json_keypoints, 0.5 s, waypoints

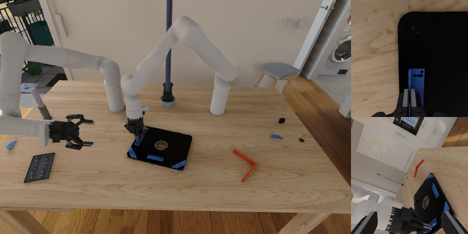R 504 -303 205, -6 98 -17, 43 -13 -90, 85. L 358 -147 48, 0 0 -100, 26 97 0, 1. Camera 1072 28 783, -77 2 -64, 0 100 4
{"right": {"points": [511.1, -421.4, 224.5, 481.6, -296.7, 251.9, 526.4, -309.9, 157.4]}, "left": {"points": [357.5, -146.7, 167.7, 360.4, -136.3, 47.7, 355.0, -156.7, 47.6]}}

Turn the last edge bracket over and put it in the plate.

{"right": {"points": [510.9, -421.5, 224.4, 481.6, -296.7, 251.9, 526.5, -309.9, 157.4]}, "left": {"points": [357.5, -146.7, 166.7, 362.1, -129.1, 46.8, 352.8, -164.0, 46.7]}}
